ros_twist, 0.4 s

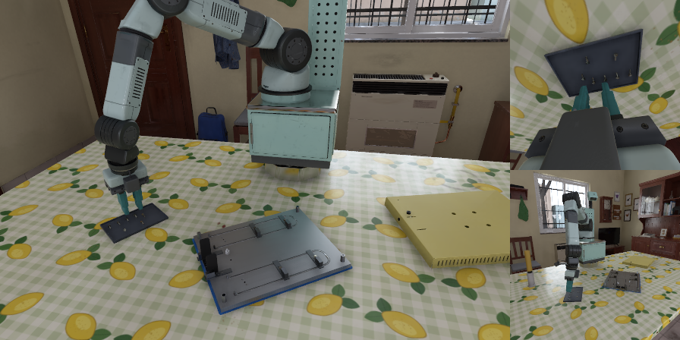R 373 -376 794, -9 -12 -99, 81 -59 0, 26. Camera 1001 154 1282, -85 -25 -46, -26 96 -4

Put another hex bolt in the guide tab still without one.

twist: {linear: {x: -0.002, y: -0.003, z: -0.008}, angular: {x: 0.00, y: 0.00, z: 0.04}}
gripper: {position: 0.014}
